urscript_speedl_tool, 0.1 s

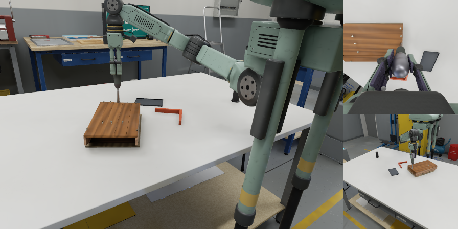R -219 241 1003, 0 100 0, -8 0 100, 33. Base. Camera 460, 2 40 92, 100 -5 0

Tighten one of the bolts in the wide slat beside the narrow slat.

speedl(in_tool([0.000, 0.000, 0.000, 0.00, 0.00, 0.00]), a=5)
rq_move(223)
set_base([0.000, 0.000, 0.00])
